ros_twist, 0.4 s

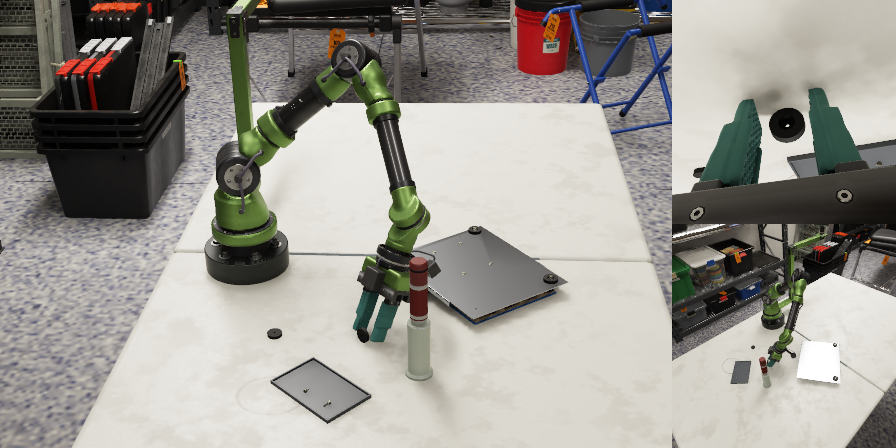R 272 -250 18, -31 -32 -89, 71 -71 0, 38. Camera 422 -1718 1019, -12 87 -47, 99 11 -4

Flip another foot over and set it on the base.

twist: {linear: {x: 0.001, y: 0.002, z: 0.000}, angular: {x: 0.00, y: 0.00, z: 0.00}}
gripper: {position: 0.034}
